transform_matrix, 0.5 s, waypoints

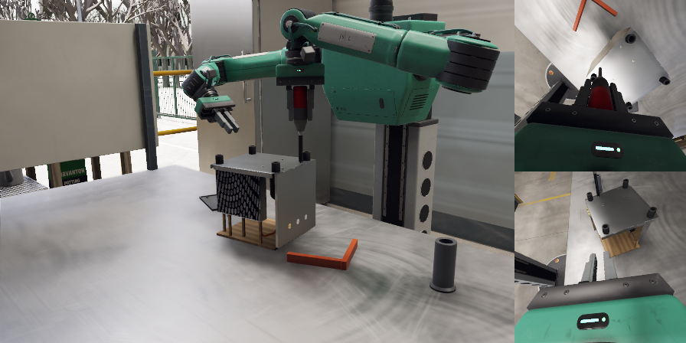R 513 -184 244, 0 81 -58, 100 0 0, 14. L 529 102 302, 0 0 -100, 70 -72 0, 34. Camera 1343 864 438, -64 -73 -24, -75 67 -3
right matrix: 0.000 1.000 -0.002 0.513 0.582 0.001 0.813 -0.184 0.813 -0.001 -0.582 0.244; gripper: 0.014
left matrix: 0.718 0.696 -0.001 0.529 0.696 -0.718 0.004 0.102 0.002 -0.003 -1.000 0.302; gripper: 0.034

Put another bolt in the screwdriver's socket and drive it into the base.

right matrix: 0.001 1.000 -0.002 0.513 0.581 0.001 0.814 -0.184 0.814 -0.002 -0.581 0.243
left matrix: 0.717 0.697 -0.001 0.531 0.697 -0.717 0.004 0.102 0.002 -0.003 -1.000 0.298; gripper: 0.024
